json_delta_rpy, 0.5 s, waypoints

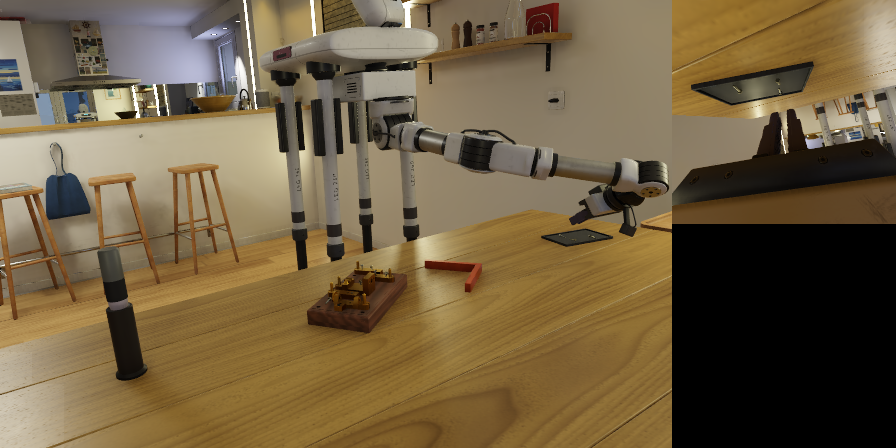R 700 231 63, -82 13 -56, -16 -99 0, 10. Base. Camera 1423 -922 399, -84 49 -24, 52 85 -7

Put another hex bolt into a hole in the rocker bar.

{"arm": {"position": {"x": -0.8, "y": -1.0, "z": -43.2}, "rotation": {"roll": 0.0, "pitch": 0.0, "yaw": 0.5}}, "base": {"forward": 0.0, "left": 0.1, "turn_left": 0.0}}
